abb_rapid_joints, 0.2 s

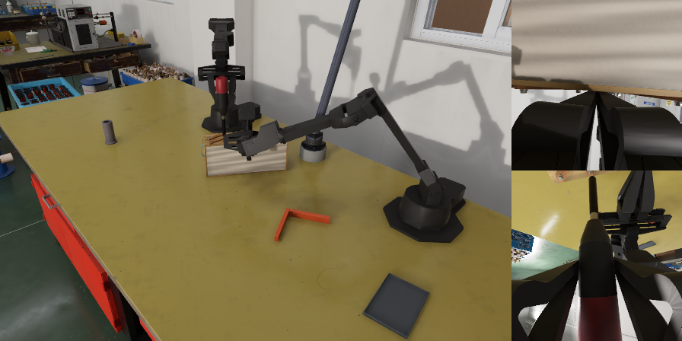R joints 52 -11 105 1 36 -1, 340 -108 280, 46 61 -65, -79 61 1, 36. L joints 50 40 74 77 72 -109, 271 -75 135, -58 -75 -31, 79 -61 -1, 0. Camera 1002 781 664, -58 -64 -50, -74 67 1
T_ROB_R: MoveAbsJ [51.9,-10.6,104.7,1.4,36.3,-1.1], vmax, fine, tool0;
T_ROB_R: g_MoveTo 35.7;
T_ROB_L: MoveAbsJ [50.0,39.9,73.9,77.3,72.1,-109.4], vmax, fine, tool0;
T_ROB_L: g_MoveTo 0.0;

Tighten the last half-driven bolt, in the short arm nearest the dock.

T_ROB_R: MoveAbsJ [51.8,-10.9,104.8,1.4,36.3,-1.1], vmax, fine, tool0;
T_ROB_R: g_MoveTo 25.5;
